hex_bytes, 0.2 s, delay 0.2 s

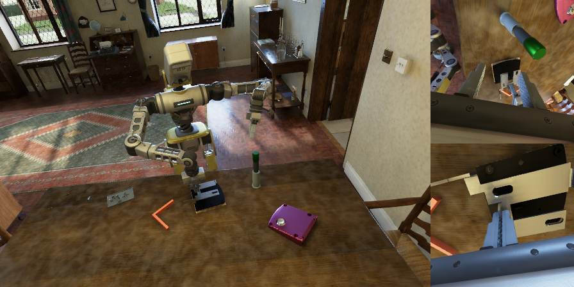R -195 895 894, 1 100 2, 97 -2 25, 3. L 117 706 1080, -25 91 -34, -1 -36 -93, 55. Base. Camera 987, -6 57 82, 99 11 0

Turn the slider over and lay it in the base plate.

8038028168117FD7F5FFF800800800800800800805800800800
